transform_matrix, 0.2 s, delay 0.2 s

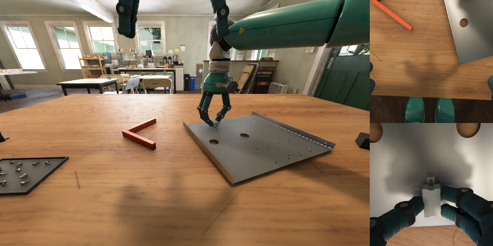R 596 -95 37, 0 2 -100, -34 94 2, 15, tips 0 -15 145, 12 16 146, -12 16 146. L 439 16 260, 0 0 -100, 0 -100 0, 126, tips 0 75 145, 12 -74 147, -12 -74 147. Base. Head 0 24. Camera 191 0 205, 91 0 -41, 0 -100 0
right matrix: -0.939 -0.344 -0.001 0.596 -0.344 0.939 0.017 -0.095 -0.005 0.016 -1.000 0.037; gripper: 0.015; thumb: 0.000 -0.015 0.145; index: 0.012 0.016 0.146; middle: -0.012 0.016 0.146
left matrix: 1.000 -0.001 -0.004 0.439 -0.001 -1.000 0.001 0.016 -0.004 -0.001 -1.000 0.260; gripper: 0.126; thumb: 0.000 0.075 0.145; index: 0.012 -0.074 0.147; middle: -0.012 -0.074 0.147
base: 0.000 0.000 0.000
head: 0.000 0.420

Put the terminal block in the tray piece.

right matrix: -0.939 -0.344 0.000 0.596 -0.344 0.939 0.017 -0.095 -0.006 0.016 -1.000 0.029; gripper: 0.000; thumb: 0.000 -0.006 0.141; index: 0.012 0.009 0.143; middle: -0.012 0.009 0.143
head: 0.000 0.422
